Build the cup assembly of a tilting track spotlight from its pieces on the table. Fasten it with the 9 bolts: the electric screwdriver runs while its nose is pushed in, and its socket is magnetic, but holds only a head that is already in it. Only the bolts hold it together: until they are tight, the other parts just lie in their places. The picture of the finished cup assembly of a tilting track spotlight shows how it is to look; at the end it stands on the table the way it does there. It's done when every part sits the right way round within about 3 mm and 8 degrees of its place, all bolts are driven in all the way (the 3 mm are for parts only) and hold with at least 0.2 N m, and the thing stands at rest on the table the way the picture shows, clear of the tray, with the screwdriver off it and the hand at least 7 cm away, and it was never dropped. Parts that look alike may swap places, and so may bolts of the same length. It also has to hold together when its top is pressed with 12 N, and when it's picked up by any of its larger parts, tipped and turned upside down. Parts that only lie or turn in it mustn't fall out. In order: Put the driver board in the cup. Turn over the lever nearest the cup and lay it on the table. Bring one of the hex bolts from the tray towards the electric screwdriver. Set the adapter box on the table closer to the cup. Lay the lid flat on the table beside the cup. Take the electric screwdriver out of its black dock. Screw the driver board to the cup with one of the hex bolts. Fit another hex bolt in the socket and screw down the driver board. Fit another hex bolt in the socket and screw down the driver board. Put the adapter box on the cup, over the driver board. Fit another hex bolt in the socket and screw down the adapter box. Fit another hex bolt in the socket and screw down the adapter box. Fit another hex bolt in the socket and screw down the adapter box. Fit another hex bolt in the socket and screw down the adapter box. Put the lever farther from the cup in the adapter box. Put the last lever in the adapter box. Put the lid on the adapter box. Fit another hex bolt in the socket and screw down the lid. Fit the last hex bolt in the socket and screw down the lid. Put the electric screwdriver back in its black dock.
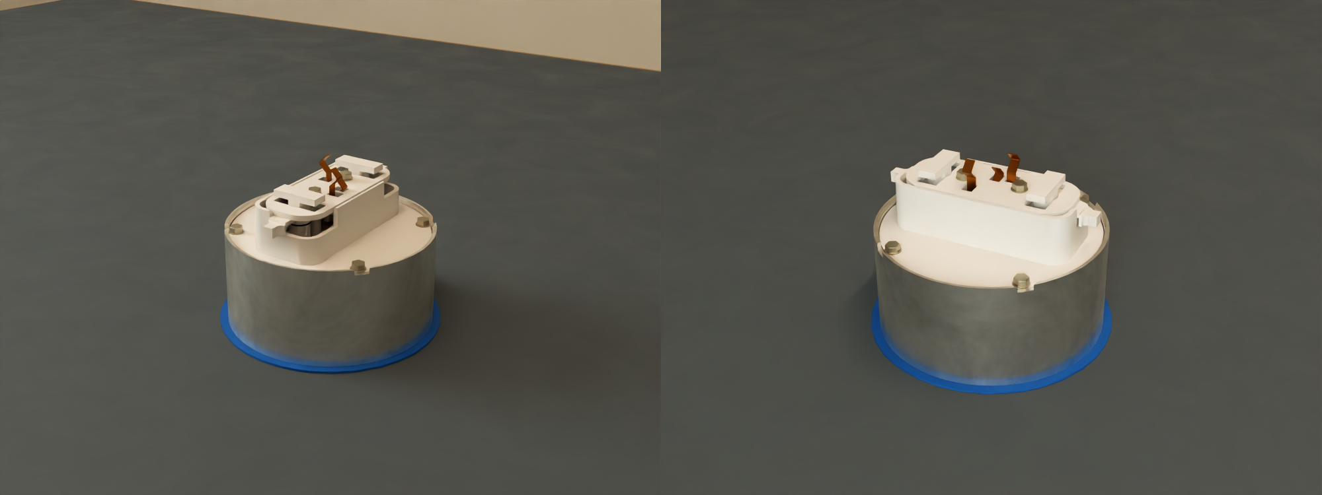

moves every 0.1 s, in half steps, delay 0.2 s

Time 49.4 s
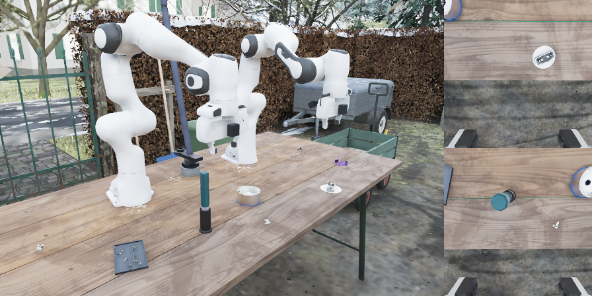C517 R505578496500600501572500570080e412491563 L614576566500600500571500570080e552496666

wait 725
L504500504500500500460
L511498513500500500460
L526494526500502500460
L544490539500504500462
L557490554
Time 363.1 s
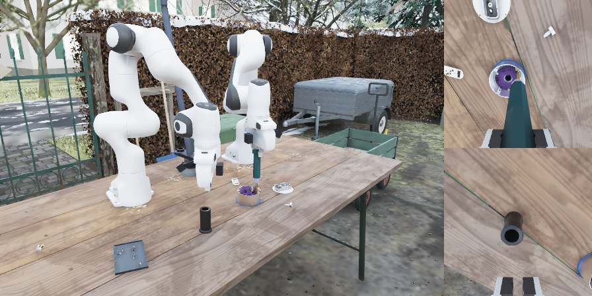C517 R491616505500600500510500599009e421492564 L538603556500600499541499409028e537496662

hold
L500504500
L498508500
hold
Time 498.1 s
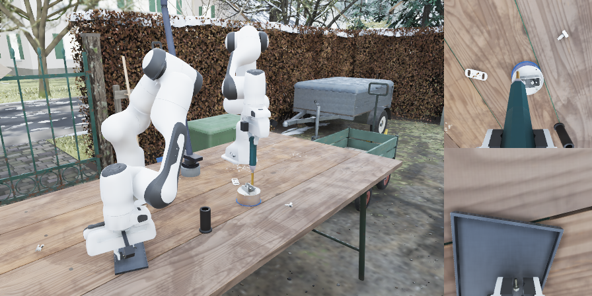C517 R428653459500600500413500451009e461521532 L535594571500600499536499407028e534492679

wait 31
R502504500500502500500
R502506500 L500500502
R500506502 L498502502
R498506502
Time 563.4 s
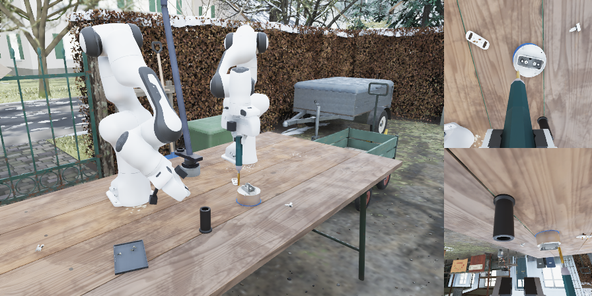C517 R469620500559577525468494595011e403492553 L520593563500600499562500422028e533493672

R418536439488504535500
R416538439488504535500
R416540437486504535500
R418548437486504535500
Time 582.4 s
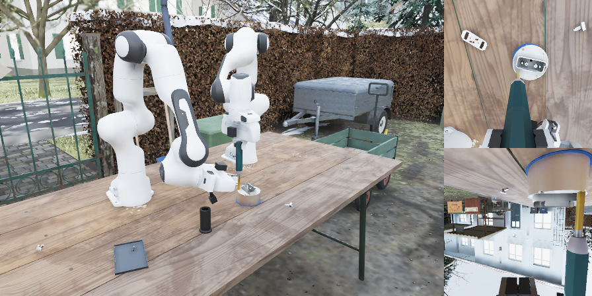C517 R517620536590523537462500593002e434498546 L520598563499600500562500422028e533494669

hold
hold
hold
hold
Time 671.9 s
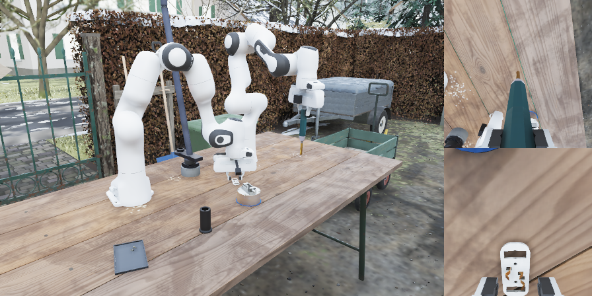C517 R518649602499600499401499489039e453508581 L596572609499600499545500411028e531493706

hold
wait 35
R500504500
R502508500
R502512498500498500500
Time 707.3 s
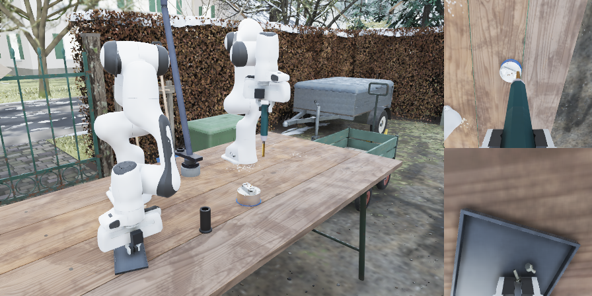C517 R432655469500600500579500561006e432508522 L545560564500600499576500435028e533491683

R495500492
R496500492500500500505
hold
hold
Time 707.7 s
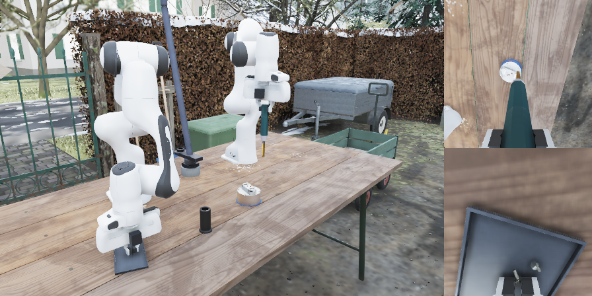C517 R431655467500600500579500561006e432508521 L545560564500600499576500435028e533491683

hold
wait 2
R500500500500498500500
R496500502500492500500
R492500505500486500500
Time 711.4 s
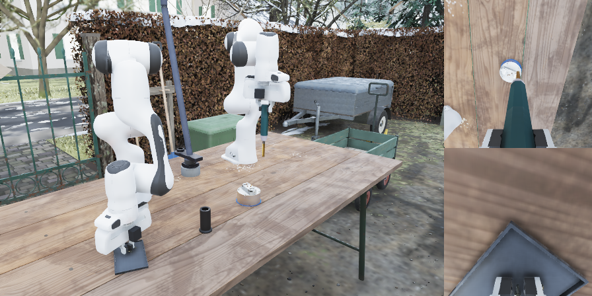C517 R427655470500600500551500586011e426507520 L545560564500600499576500435028e533491683

hold
R500500500500500500497
R500500500500500500497
hold
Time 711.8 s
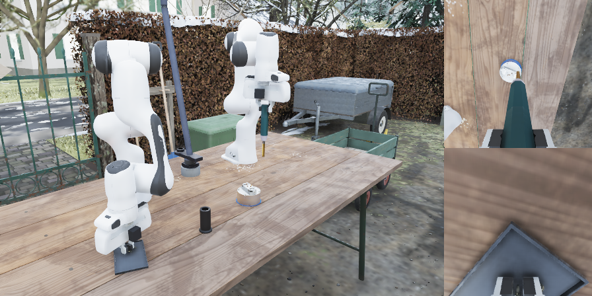C517 R427655470500600500551500586009e427507520 L545560564500600499576500435028e533491683

R500500500500500500505
R504500498
R504502498500500500497
R502502498
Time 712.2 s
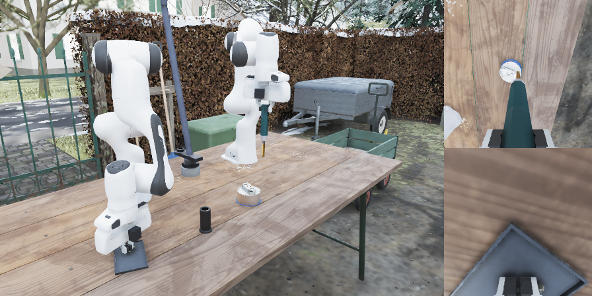C517 R427655470500600500551500586005e427507520 L545560564500600499576500435028e533491683

hold
hold
R500498500
R500494502
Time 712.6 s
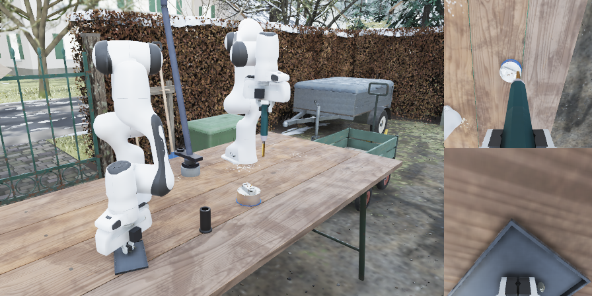C517 R428655470500600500551500586002e427507520 L545560564500600499576500435028e533491683

R500494502500500500508
hold
hold
hold
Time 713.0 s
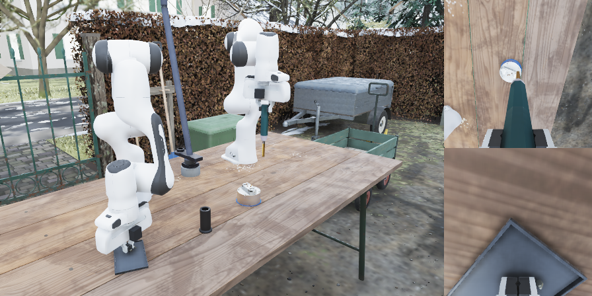C517 R428654470500600500551500586002e427506521 L545560564500600499576500435028e533491683

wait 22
R500498500500500500490
R500494500
R500486500
R506472502502500496500
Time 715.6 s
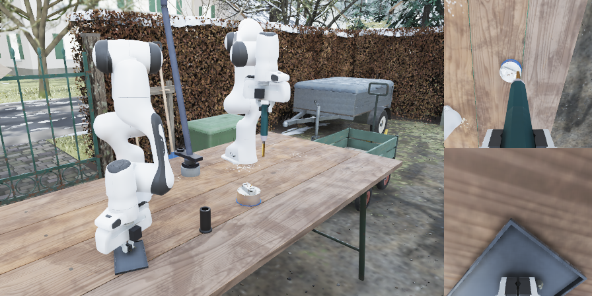C517 R428654470500600500551500586002e427506522 L545560564500600499576500435028e533491683

R518458505504498492500
R534442508507498484500
R549432511509498479500
R563430514512496471500
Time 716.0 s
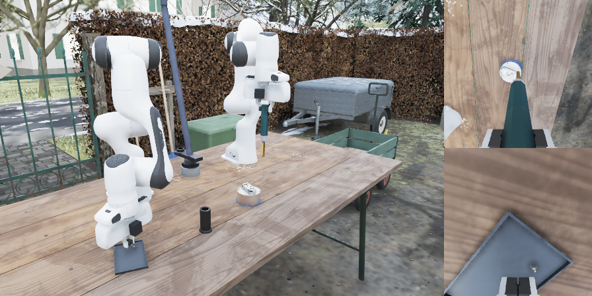C517 R430647471504600502550496586002e423500530 L545560564500600499576500435028e533491683

R573436518514496463500
R581438523515494459500
R586436527513492459500
R588436529513492459500
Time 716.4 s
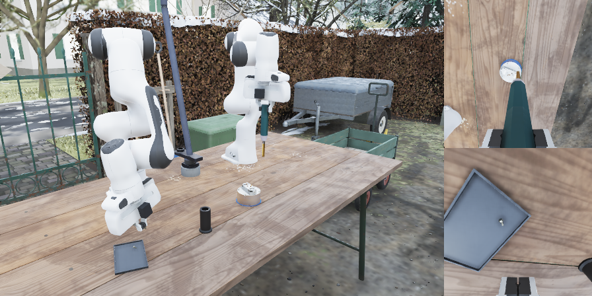C517 R444633474527596511545477586002e416495542 L545560564500600499576500435028e533491683

R588438531513492459500
R590444540511490459500
R589450548507488456500
R589458552505486456500
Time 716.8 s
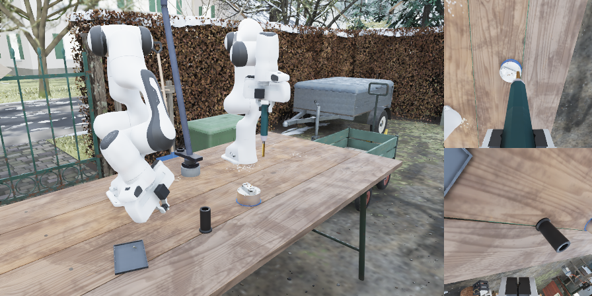C517 R463620481552583521530459586002e413493549 L545560564500600499576500435028e533491683

R587464551503486456500
R585470553499486458500
R579474559495486458500
R576484565490486459500
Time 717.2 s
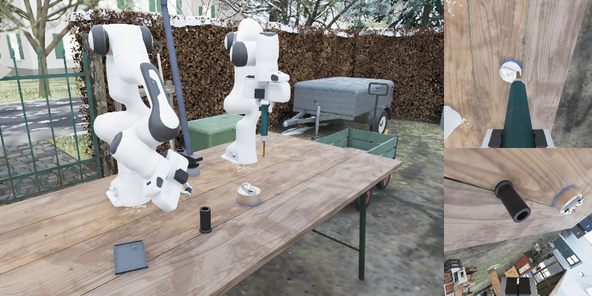C517 R482611492572563529507451587002e414492552 L545560564500600499576500435028e533491683

R574494571488486461500
R572506575484486465500
R566514574480486467500
R561524578478486469500
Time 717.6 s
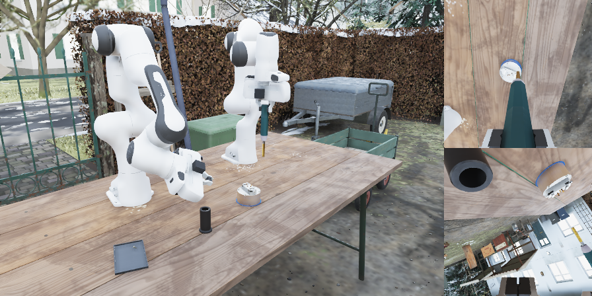C517 R498608506584543534484460590002e417493551 L545560564500600499576500435028e533491683

R555534582476488470500
R547540579476490474500
R540542575475492478500
R532536564479492485500
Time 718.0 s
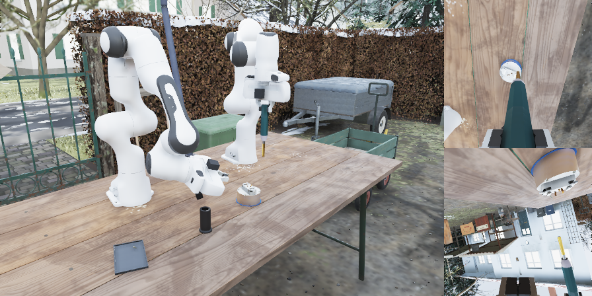C517 R510614523588529536468482593002e427495547 L545560564500600499576500435028e533491683

R525530552483494489500
R516518529490496493500
R505508512
hold
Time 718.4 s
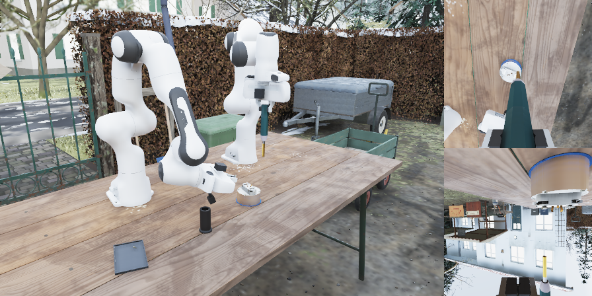C517 R517621535590525537462500593002e434498544 L545560564500600499576500435028e533491683

hold
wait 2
L493500492
L483502483
L468504472
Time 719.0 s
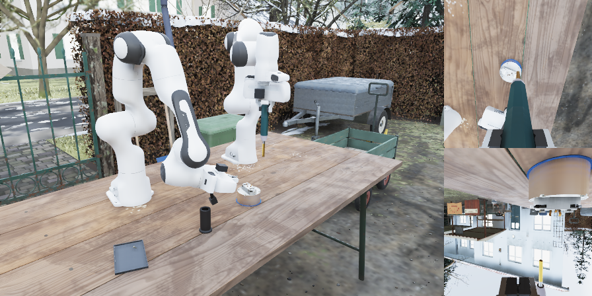C517 R517621536590525537462500592002e434498544 L545560564500600499576500435028e533492683

L454502461
L439504446
L430508436
L426514433498502500500
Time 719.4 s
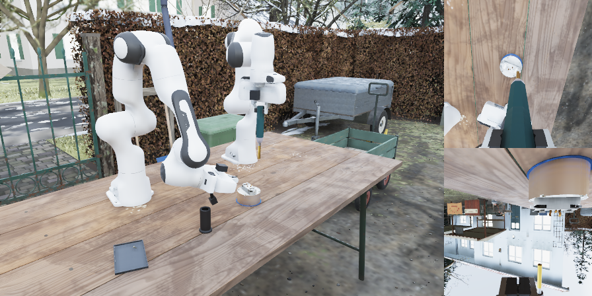C517 R517621536590525537462500592002e434498544 L538560557500600499576500435028e534493675

L428514437
L435512444
L443510448
L458510459
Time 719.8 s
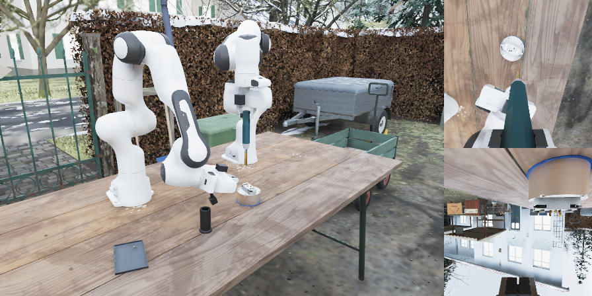C517 R517621536590525537462500592002e434498544 L522563543500600499576499435028e535497660

L474510472
L487504485
L496500496
hold
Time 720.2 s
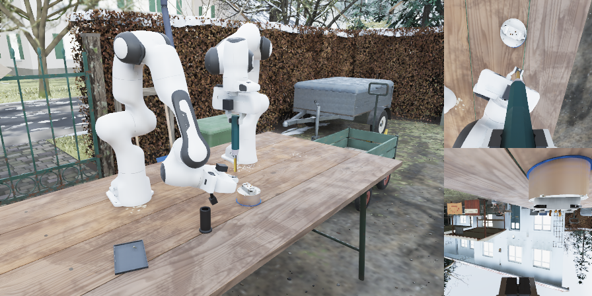C517 R517621536590525537462500592002e434498544 L514566535500600499576499435028e535500653

hold
hold
hold
hold
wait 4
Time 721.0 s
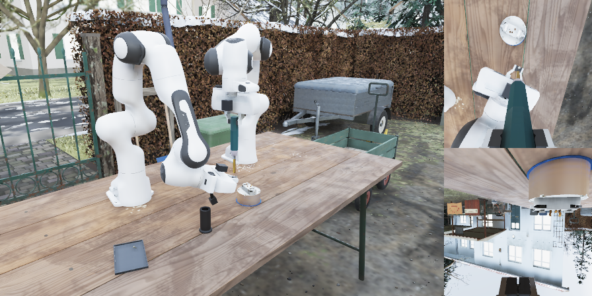C517 R517621536590525537462500592002e434498544 L514566535500600498576499434028e535500653

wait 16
L502498500500494500500
L504498502500486500500
L506500504500478500500
L508504504500470500500
L508508502500466500500
L508508502500466500500
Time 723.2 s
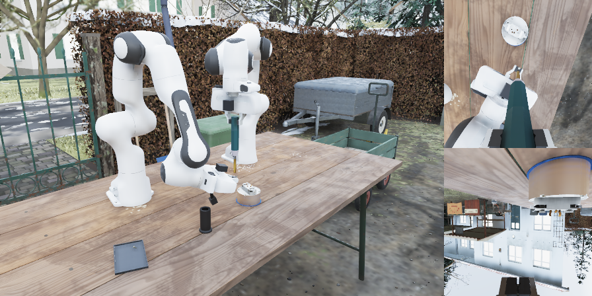C517 R517621536590525537462500592002e434498544 L515566536500600498583499445028e535499654

L506506502500474500500
L504506500500484500500
L502506500
L500504500500498500500
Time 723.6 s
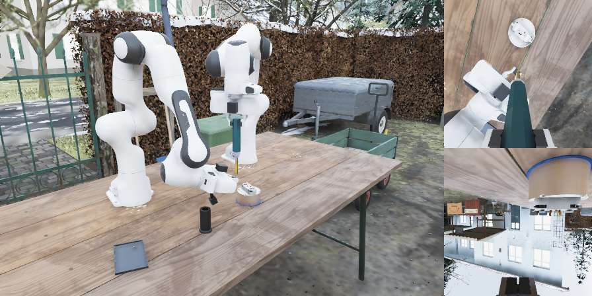C517 R517621536590525537462500592002e434498544 L517568536500600499594499465028e535499654

L500502500
L500502500
L500504500
L500504500
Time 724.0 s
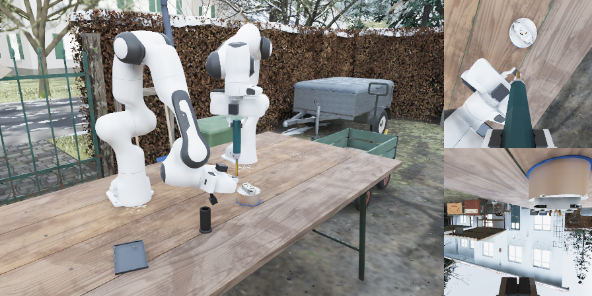C517 R517621536590525537462500592002e434498544 L517569536500600499594499466028e535499654

hold
hold
hold
hold
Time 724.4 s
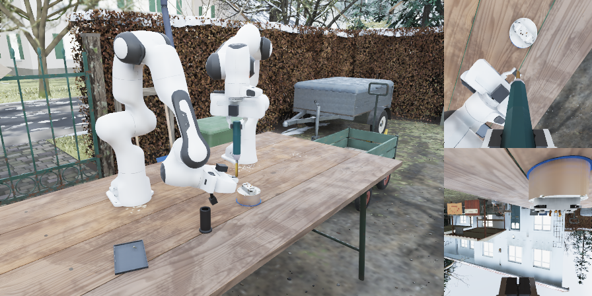C517 R517621536590525537462500592002e434498544 L517570536500600499594499466028e535499654

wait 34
R500500500500500500514
R500500500500500500508
hold
hold
hold
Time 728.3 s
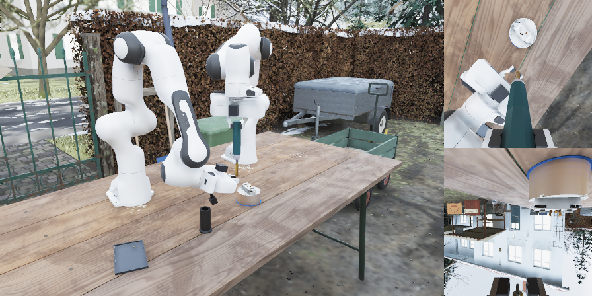C517 R517621536590525537462500592009e434498544 L517570536500600499594499466028e535499654

L500496500
hold
R494498498 L504494506
R488496493500502500505 L509496515
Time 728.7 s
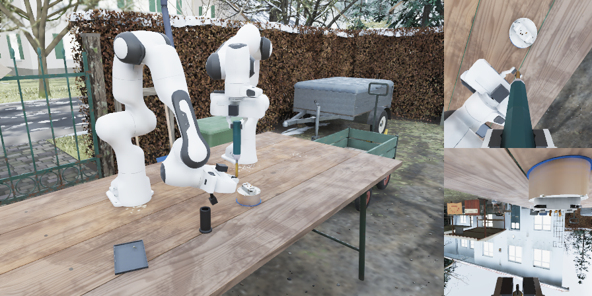C517 R517621536590525537462500592009e434498544 L517570536500600498594499466028e535499654

R483488481506504506500 L520502529
R478482469513504513500 L529514544
R481476451523510521497 L542526559
R486474439532514530500 L554538565
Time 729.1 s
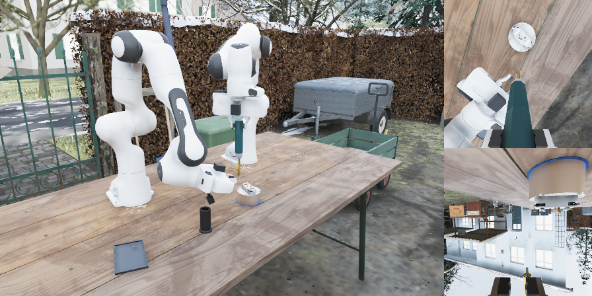C517 R514619532589527536464494593014e430497546 L521571542500600498594499466028e535497660

R490468427540520537500 L552548561502498500500
R491466423544524541500 L543552553
R489468423543526543500 L526546536
R485472425543530545500 L513538519
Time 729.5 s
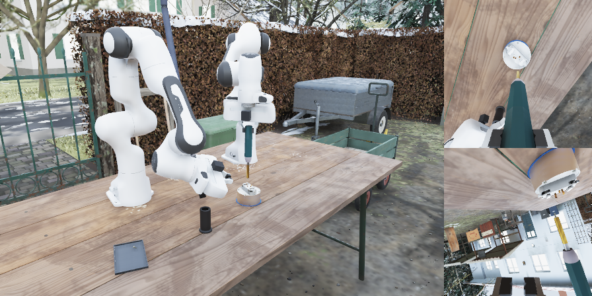C517 R511612517585540534483460590011e423494550 L531582555500600499594500467028e535494670

R480478429543532545500 L505530508
R478482433541534543500 L502520502
R474490436540538540500 L500508500
R472492440538540540500
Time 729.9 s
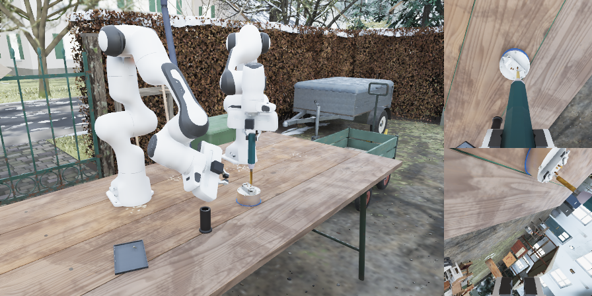C517 R507607502577556531521433571011e420493551 L533588558500600499594499467028e535494670

R467496444538542540500
R465500448536544540500
R461504454534546538500
R458508459532548538500
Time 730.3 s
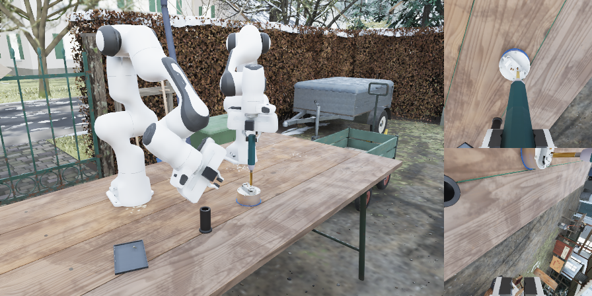C517 R500606489567570526560429537011e418493551 L533589558500600499594499467028e535494669

R452514463530550536500
R448520463526552536500
R444524469524554536500
R442526472522556533500
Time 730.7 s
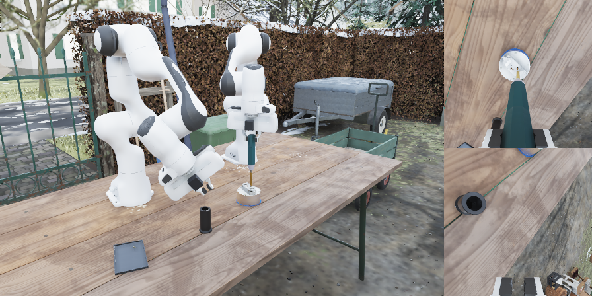C517 R490609481554582521584446495011e418493550 L533589558500600499594499467028e535494669

R437530474520558533500
R433536478518558533500
R429540482516558531500
R425546485514560529500
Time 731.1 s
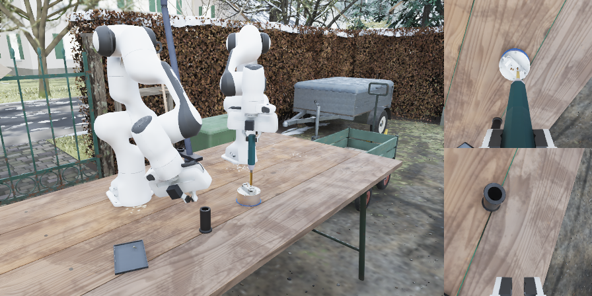C517 R476616475539591514582472451011e417493548 L533589558500600499594499467028e535494669

R422550491510562529500
R418552497508562529500
R418554499506562528500
R420558501502562526500
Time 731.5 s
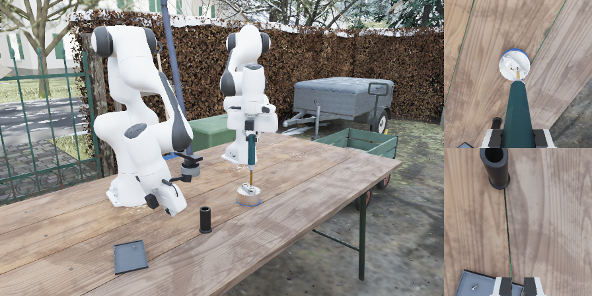C517 R459626473524597508555493416011e418494544 L533589558500600499594499467028e535494669

R420558503501560524500
R417560507499556522500
R428560506497548520500
R444562505497536516500
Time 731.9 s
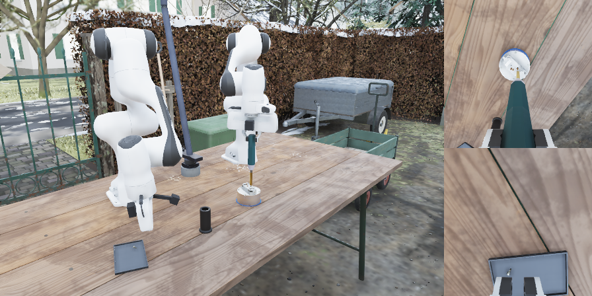C517 R441638473509600502513501401011e420497537 L533589558500600499594499467028e535494669

R464556502497524510500
R480548501498514506500
R494534500
R500522502
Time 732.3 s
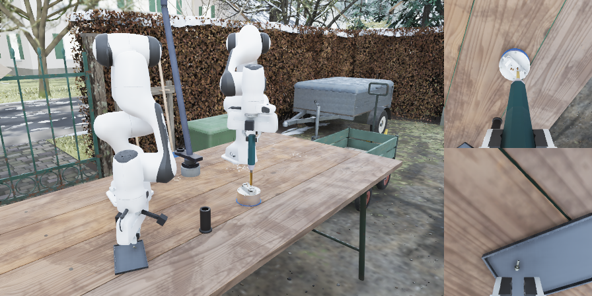C517 R432650474501600500492500400011e426503527 L533589558500600499594499467028e535494669

R500510502
hold
hold
hold
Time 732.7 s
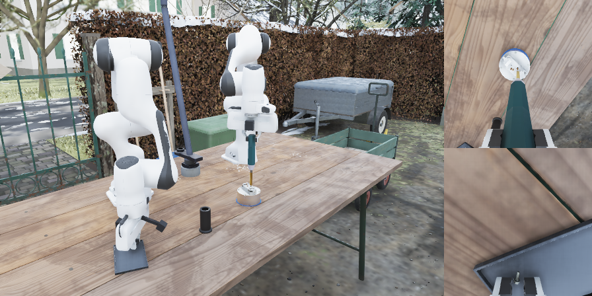C517 R432653474500600500492500400011e427505524 L533589558500600499594499467028e535494669

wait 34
R500504500
R500506502 L498498500
R500508502 L498500502
R500506500500498500500 L498502502
R500504500
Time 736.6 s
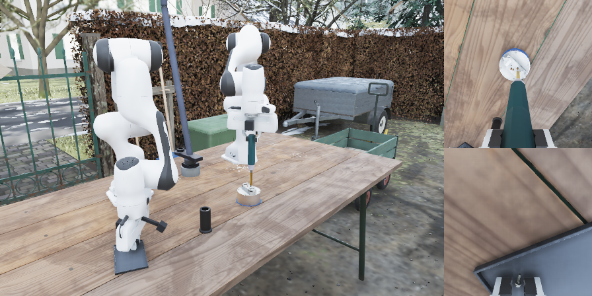C517 R432654474500600500492500400011e427505523 L532589558500600499594499467028e535494669

R502502498500500500500 L498502500
R502502498
R500502500 L500502500
R500502500 L500500500
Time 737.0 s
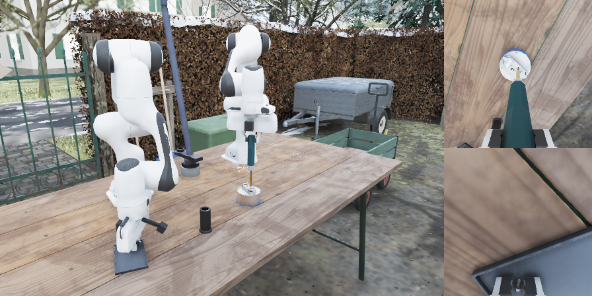C517 R433655474500600500493500400011e427506522 L532590558500600499594499467028e535494669

L500502500
hold
L500500500
hold
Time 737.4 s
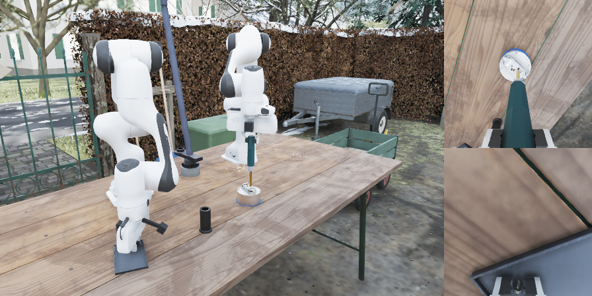C517 R433655474500600500493500400011e427506522 L532590558500600499594499467028e535494669

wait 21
R500500500500500500496
hold
hold
hold
hold
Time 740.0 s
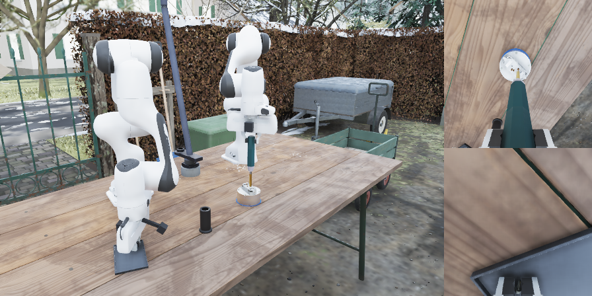C517 R433655474500600500493500400006e427506522 L532591558500600499594499467028e535494669

L500500500
hold
R500500500500496500500 L500502500
R498500500500492500500 L500502500
R498500502500484500500 L500502500
R498500502500476500500
